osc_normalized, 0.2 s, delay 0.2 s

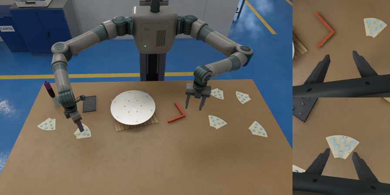R 650 -496 77, 0 0 -100, 81 59 0, 70. L 620 207 201, 0 0 -100, 20 98 0, 70. Base. Camera 1363 -89 1109, -67 1 -74, 2 100 0

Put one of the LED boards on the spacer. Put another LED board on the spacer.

[0.003, -0.002, -0.067, 0.004, 0.006, 0.000, -0.09, -0.047, 0.246, -0.179, -0.001, 0.002, -0.134, -0.09, 0.000, 0.000, 0.000]
